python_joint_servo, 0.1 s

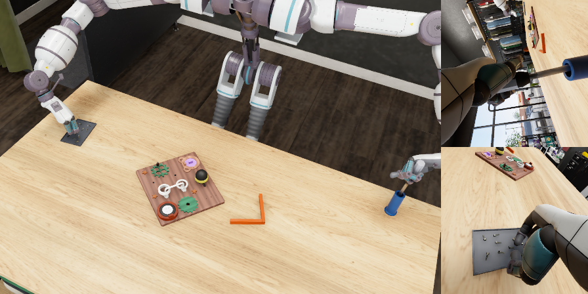R joints 51 74 -54 78 -60 63 102, 551 -562 785, -15 5 -99, 42 91 -2, 3, tips 24 41 133, 27 75 135, 9 54 93. L joints 66 104 -104 75 34 81 -28, 380 805 978, 95 -2 -32, -4 98 -20, 0, tips 83 -119 97, 31 -58 100, 7 -56 89. Torso joints 505. Base. Camera 1550 543 2149, -64 -26 -72, -42 90 5
right.servo_j([0.884, 1.285, -0.937, 1.365, -1.045, 1.097, 1.779])
right.gripper.move(0.003)
right.move_thumb(0.024, 0.041, 0.133)
right.move_index(0.027, 0.075, 0.135)
right.move_middle(0.009, 0.054, 0.093)
left.servo_j([1.155, 1.817, -1.818, 1.310, 0.585, 1.407, -0.481])
left.gripper.move(0.000)
left.move_thumb(0.083, -0.119, 0.097)
left.move_index(0.031, -0.058, 0.100)
left.move_middle(0.007, -0.056, 0.089)
torso.move(0.505)
base.move(0.000, 0.000, 0.000)

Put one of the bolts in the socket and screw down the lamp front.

right.move_index(0.026, 0.075, 0.135)
left.servo_j([1.146, 1.878, -1.746, 1.356, 0.542, 1.389, -0.416])
left.move_thumb(0.084, -0.118, 0.098)
left.move_index(0.031, -0.057, 0.094)
left.move_middle(0.007, -0.056, 0.083)
